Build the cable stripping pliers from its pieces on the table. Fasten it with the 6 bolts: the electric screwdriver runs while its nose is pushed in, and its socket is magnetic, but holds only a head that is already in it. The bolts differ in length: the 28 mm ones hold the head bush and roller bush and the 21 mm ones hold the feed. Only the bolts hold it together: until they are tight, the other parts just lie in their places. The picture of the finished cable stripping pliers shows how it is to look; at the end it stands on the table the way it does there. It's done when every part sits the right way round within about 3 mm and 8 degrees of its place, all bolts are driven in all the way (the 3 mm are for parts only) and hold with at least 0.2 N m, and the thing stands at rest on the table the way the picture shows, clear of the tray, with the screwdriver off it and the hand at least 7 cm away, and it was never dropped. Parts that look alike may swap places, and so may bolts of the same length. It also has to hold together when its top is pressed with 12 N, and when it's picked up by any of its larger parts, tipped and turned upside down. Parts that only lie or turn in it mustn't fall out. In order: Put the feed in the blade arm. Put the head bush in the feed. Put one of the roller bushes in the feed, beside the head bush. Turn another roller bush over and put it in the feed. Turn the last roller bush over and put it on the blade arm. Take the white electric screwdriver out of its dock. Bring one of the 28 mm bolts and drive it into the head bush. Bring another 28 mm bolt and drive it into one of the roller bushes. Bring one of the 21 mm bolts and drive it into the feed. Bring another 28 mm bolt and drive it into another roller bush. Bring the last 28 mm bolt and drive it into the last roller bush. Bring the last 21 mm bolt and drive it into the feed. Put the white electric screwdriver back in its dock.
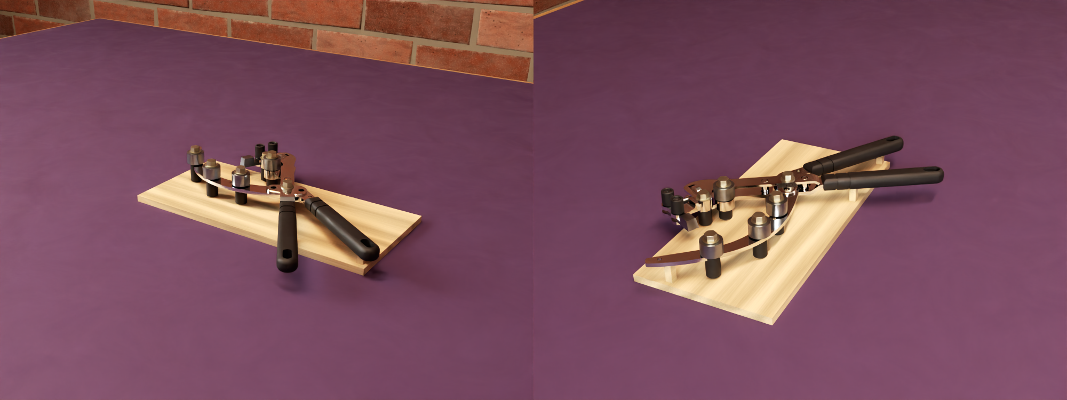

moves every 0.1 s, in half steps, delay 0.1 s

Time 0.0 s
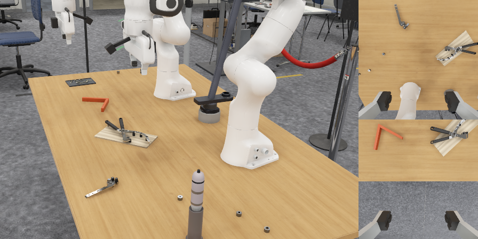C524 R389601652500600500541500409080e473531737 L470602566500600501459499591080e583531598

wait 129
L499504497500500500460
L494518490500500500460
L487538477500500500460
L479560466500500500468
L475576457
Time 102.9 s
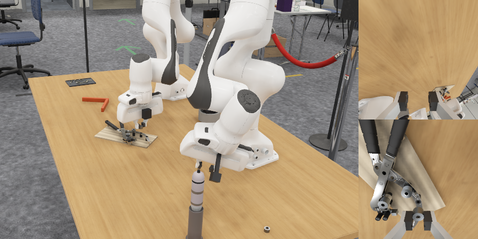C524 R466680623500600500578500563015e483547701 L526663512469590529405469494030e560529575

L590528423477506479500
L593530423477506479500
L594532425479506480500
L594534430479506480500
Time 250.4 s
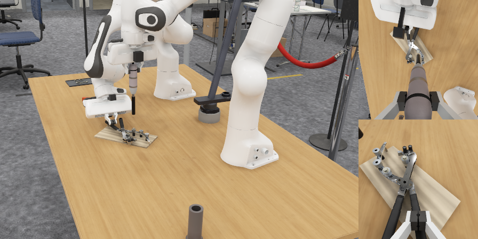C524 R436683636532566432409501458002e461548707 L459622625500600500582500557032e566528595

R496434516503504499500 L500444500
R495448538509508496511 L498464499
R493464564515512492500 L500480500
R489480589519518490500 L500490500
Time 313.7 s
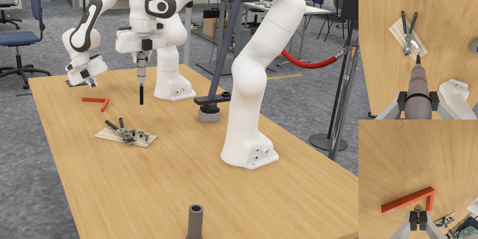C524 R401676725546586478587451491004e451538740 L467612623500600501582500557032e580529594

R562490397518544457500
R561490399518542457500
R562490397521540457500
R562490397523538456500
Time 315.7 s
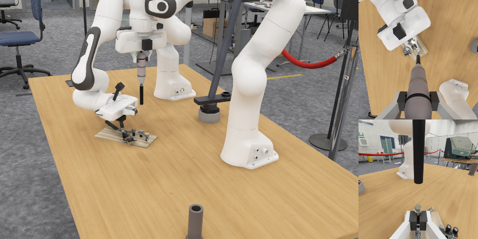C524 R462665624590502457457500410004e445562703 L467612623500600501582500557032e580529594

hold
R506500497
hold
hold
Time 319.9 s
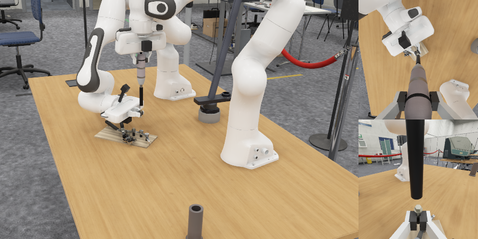C524 R467665621590502456456501410004e446562702 L466614622500600501582499557032e579529594

L498520499
L500514500
L500510500
L501510498
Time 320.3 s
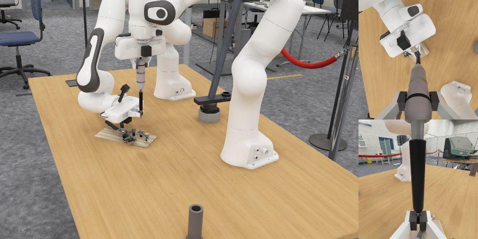C524 R467665621590502456456501410004e446562702 L466618622500600501582499557032e577529594

L501512498
L500514500
L500514500
hold
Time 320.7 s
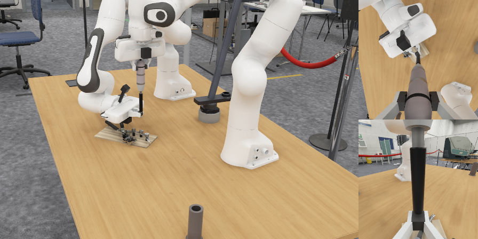C524 R467665621590502456456500410000e446562702 L466620622500600501582499557032e576529594

hold
L501500498
L501496498
R500496500 L501496498
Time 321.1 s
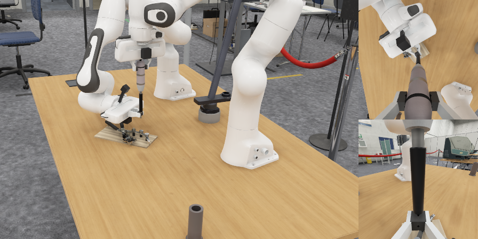C524 R467665621590502456456501410001e446562702 L466619622500600502582499557032e576529594

hold
hold
hold
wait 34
R500500500500500500520
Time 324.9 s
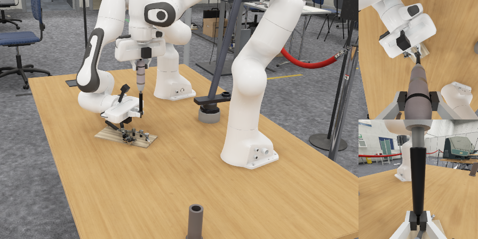C524 R467665621590502456456501410004e446562702 L466619622500600502582499557032e577529594

hold
hold
hold
R494500503
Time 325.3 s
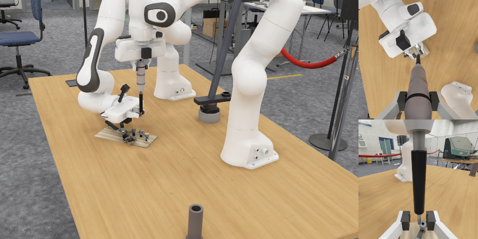C524 R467665621590502456456500410024e446562702 L466619621500600501582500557032e576529594

R478500511e499500502
R458502519503502504482
R447506524511506513500
R440512527519512524500
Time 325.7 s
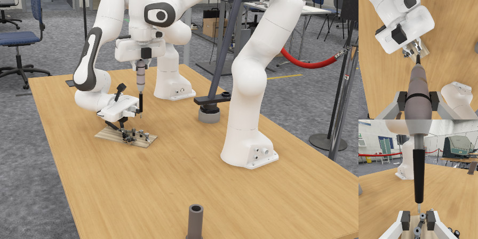C524 R461665624589504455455501411021e446562703 L466619622500600501582500557032e576529594

R440518527529518536500
R440526527536526544500 L499504502
R439526526536534547500 L500522504
R439528526534538547500 L500538504
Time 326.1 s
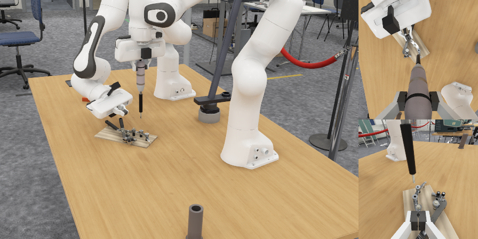C524 R448669630577536447441507420001e451553708 L466620622499600501582500557032e576529594

R446524526528536542500 L500544504
R457524520521530534500 L498540504
R473534513513520523500 L501534503
R486542506507510513500 L500524500
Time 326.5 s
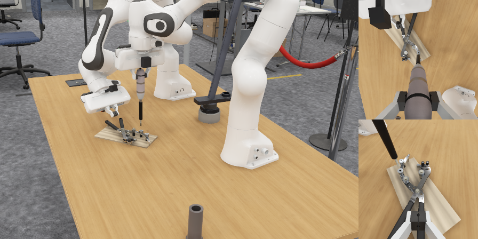C524 R438675635550563440422502437001e459545712 L466629623500600501582500557032e572528594

R496538503503504506500 L500514500
R500528500 L500508500
R501518498
R499512502
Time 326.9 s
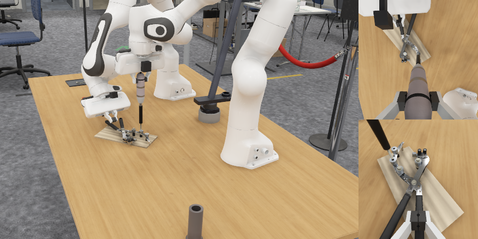C524 R437682636546566441421500439001e458548709 L466632623500600501582500557032e569528595

hold
R500502500
hold
hold
hold
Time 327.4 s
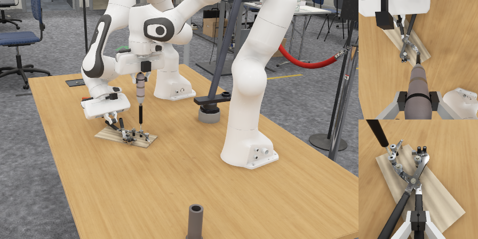C524 R437682636546566441420500439001e458549708 L466632623500600501582500557032e569528595

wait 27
L502500501
L503502499
L503502499
L500502500
L500502500
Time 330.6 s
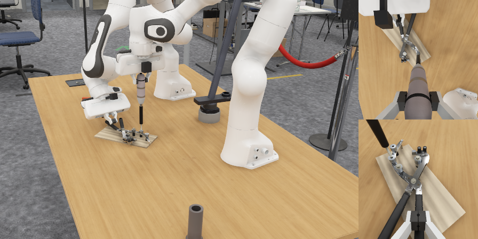C524 R437682636546566441420500439001e458549708 L466633623500600501582500557032e569528595

L500504500
L500504500
L500504500
L500502500
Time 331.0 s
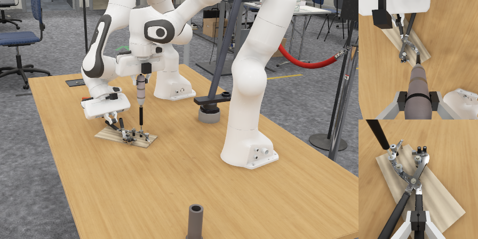C524 R437682636546566441420500439001e458549708 L466634623500600501582500557032e569528595

L500502500
L499504502
L497504501
L497504501
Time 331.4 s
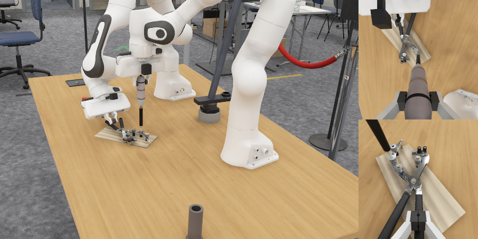C524 R437682636546566441420500439001e458549708 L466635623500600501582500557032e568528595

L498504499
L500504500
L500504500
L500504500
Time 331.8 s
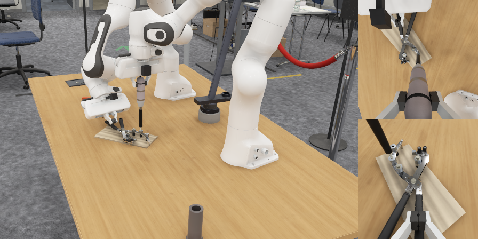C524 R437682636546566441420500439001e458549708 L466636623500600501582500557032e567528595

L500504500
L500504500
L500504500
L500504500
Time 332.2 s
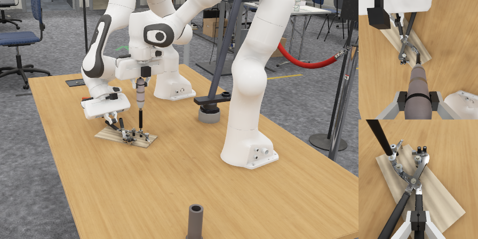C524 R437682636546566441420500439001e458549708 L466638623500600501582500557032e566528595

L500504500
L500506500
hold
L500504500
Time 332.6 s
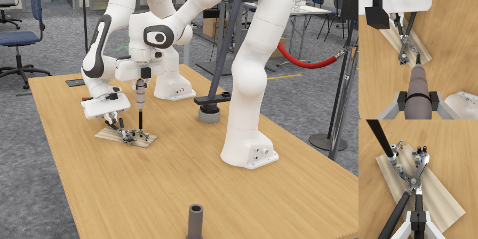C524 R437682636546566441420500439001e458549708 L466639623500600501582500557032e565528595

L503506499
L503506499
L500498500
hold
hold
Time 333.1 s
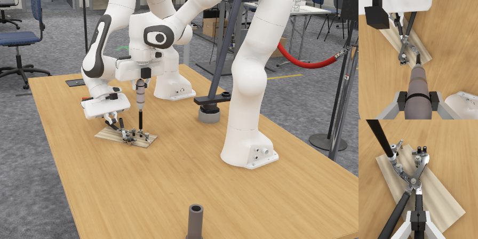C524 R437682636546566441420500439001e458549708 L466638623500600501582500557032e565528595

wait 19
L500498500
L500494500
hold
L500496500
L503500499
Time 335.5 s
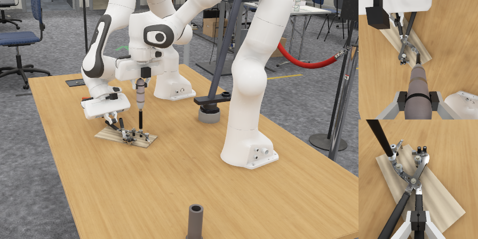C524 R437682636546566441420500439001e458549708 L466638623500600501582500557032e565528595

L503502499
L500502500
L500504500
L500504500
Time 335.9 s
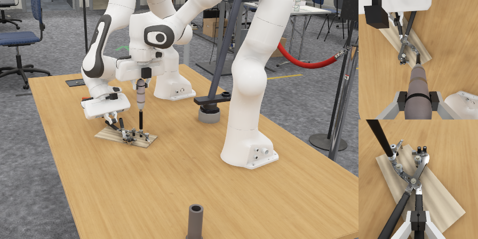C524 R437682636546566441420500439001e458549708 L466639623500600501582500557032e565528595

L500498500
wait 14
L500502500
L500504500
L500508500
hold
hold
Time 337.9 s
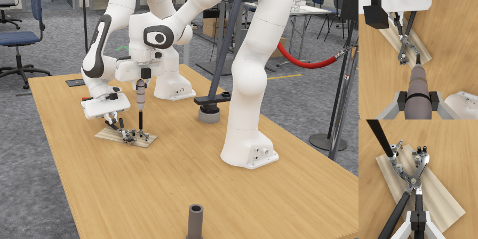C524 R437682636546566441420500439001e458549708 L466639623500600501582499557032e565528595

L501508498
hold
hold
L502508501
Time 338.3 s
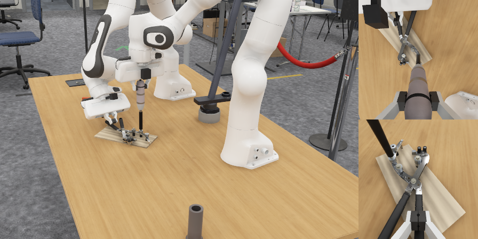C524 R437682636546566441420500439001e458549708 L466639622500600501582499557032e564528595

hold
L502510501
hold
hold
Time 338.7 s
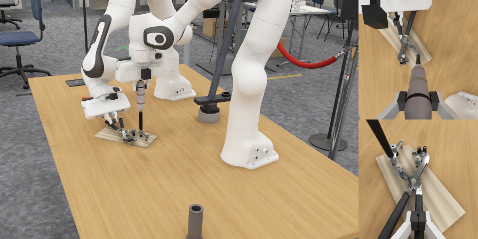C524 R437682636546566441420500439001e458549708 L466640623500600501582500557032e564528595

L501508498
L501510498
hold
L502510501
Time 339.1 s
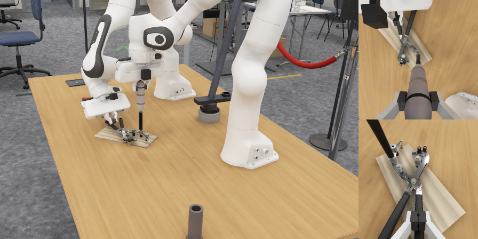C524 R437682636546566441420500439001e458549708 L466640623500600501582499557032e564528595

hold
hold
hold
hold
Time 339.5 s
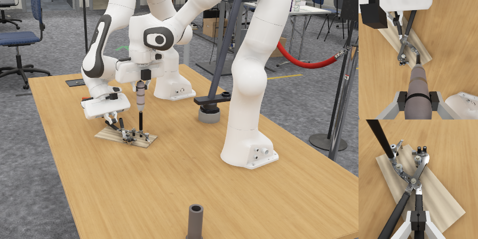C524 R437682636546566441420500439001e458549708 L466640623500600501582500557032e564528595

hold
hold
hold
hold
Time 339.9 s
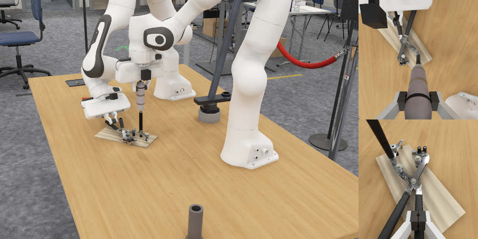C524 R437682636546566441420500439001e458549708 L466641623500600501582500557032e564528595

L501508498
hold
hold
L502508501
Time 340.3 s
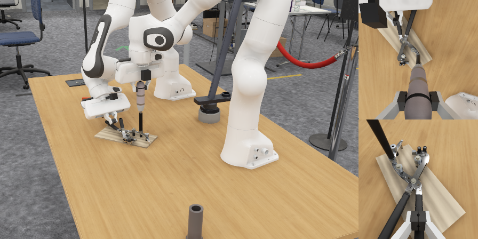C524 R437682636546566441420500439001e458549708 L466641622500600501582499557032e563528595

hold
hold
hold
L500508500
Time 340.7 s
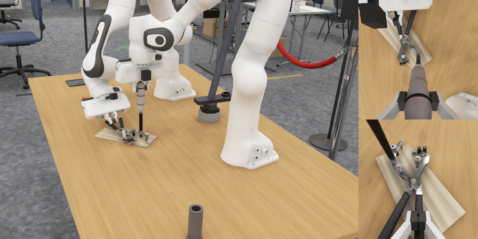C524 R437682636546566441420500439001e458549708 L466641623500600501582500557032e563528595

L500510500
hold
hold
hold
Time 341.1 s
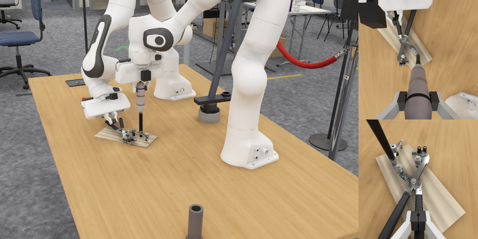C524 R437682636546566441420500439001e458549708 L466641623500600501582499557032e563528595

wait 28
R500502500
L501506498
R500504500 L501504498
R500504500 L500502500
R500504500 L502500501
R500502500 L502498501
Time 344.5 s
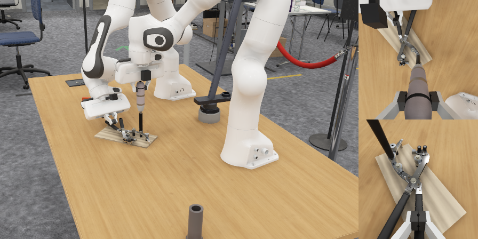C524 R437683636546566441420500439001e457549708 L466641623500600501582499557032e563528595

R500502500 L501498498
R500504500 L500498500
R500504500 L500494500
R500506500 L500486500
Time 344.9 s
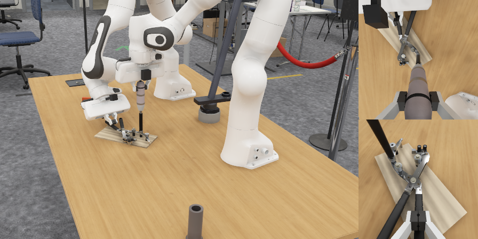C524 R437684636546566440421500439001e457550707 L466640622500600501582499557032e564528595

L500478500
R502508501 L500466500
L500456500
L500436500
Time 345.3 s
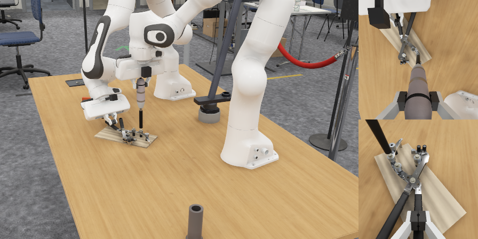C524 R437684636546566440421500439001e457550707 L466637623500600501582500557032e567528595

R502506501 L499418502
R502486501 L499408502
R499458502 L498414499
R490436506503502499500 L498432499
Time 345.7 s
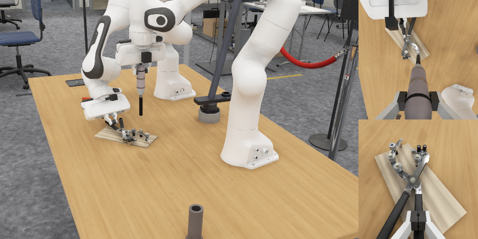C524 R437683636546566441420501439001e457549708 L466621623499600501582500557032e575529594

R482438517508506498512 L498454499
R464456538514514494500 L500474500
R445472557520520492500 L498486499
R428484575527526492500 L498494499
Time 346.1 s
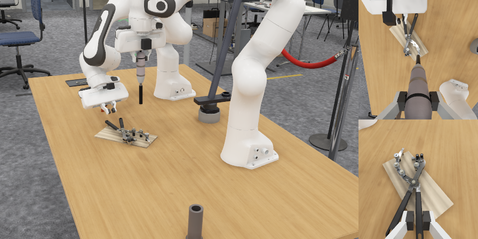C524 R433671640544568442418505444013e462542716 L466611623500600501582500557032e579529593

R425488582530528491500
R424490588530530491500
R426492592530532491500
R428494593529534493500
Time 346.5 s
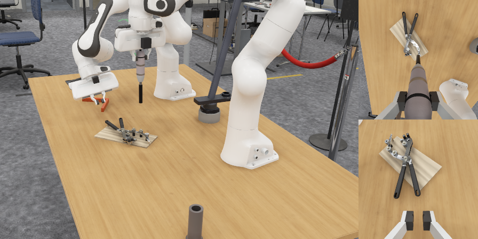C524 R418668657538576448409521464013e462538723 L466610622500600501582500557032e579529593

R429496596529536493500
R431498597529536493500
R432498598528536494500
R438502600527538496500
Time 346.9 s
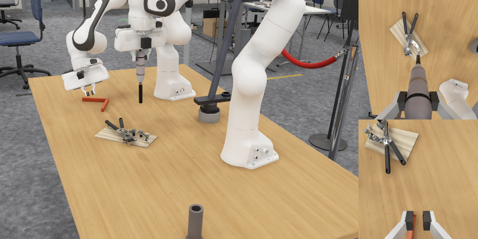C524 R404667677531584455405531494013e461536730 L466610623500600501582500557032e579529593

R441504602526538498500
R445506604524538497500
R445506604523540499500
R447508608523540499500
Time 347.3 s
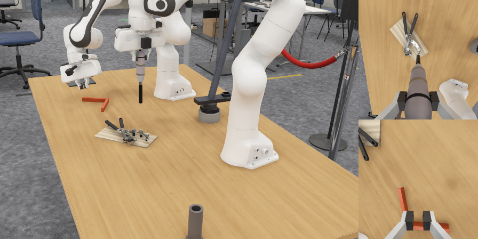C524 R392667698522591464409533526013e459536734 L466610623500600501582500557032e579529593

R452510608522540501500
R453510611521542502500
R457512611520542504500e483508498
R461516613519542503500
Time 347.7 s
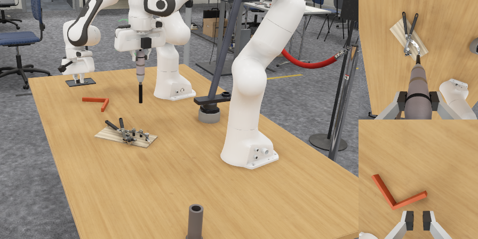C524 R382669721513595473422527557013e457536737 L466610623500600501582500557032e579529593

R464518610518542505500
R468520612517542507500
R469522613515542506500
R473522615514542508500
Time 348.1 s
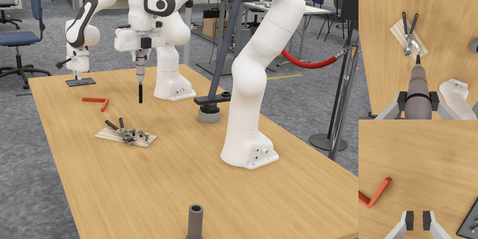C524 R375672745504598483443516581013e452539736 L466610623500600501582500557032e579529593

R476522614513540509500
R480524610513538509500e458532485
R483524604511538508500
R487528584509530509500
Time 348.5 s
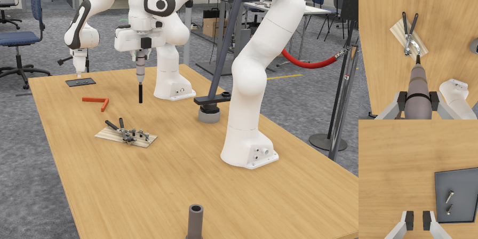C524 R370677769495600493469506595013e443544735 L466610622500600501582500557032e579529593

R491530563505522507500
R497536532503512504500
R498536512
R499526502
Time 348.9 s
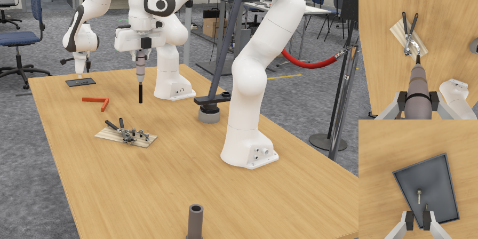C524 R369683783490599498486501599013e435550736 L466610622500600501582500557032e579529593

hold
hold
R501500498
hold
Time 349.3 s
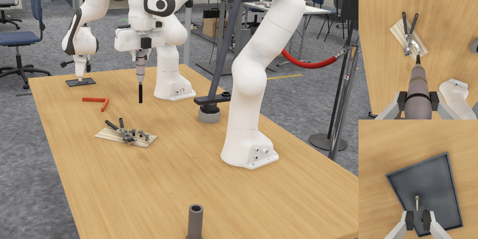C524 R369687783490599498486500599013e433552736 L466610623500600501582500557032e579529593

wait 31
R496508498
R491518495
R491524495
R496520500
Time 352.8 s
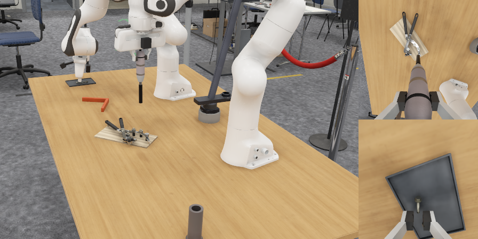C524 R368688783490599498486500599013e432554736 L466610622500600501582500557032e579529593

R498514499
R500508500
hold
R502500501500500500487
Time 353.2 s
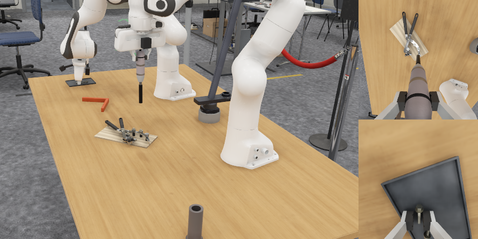C524 R367692782490599498486500599013e430556736 L466610623500600501582500557032e579529593

R500502500
hold
hold
hold
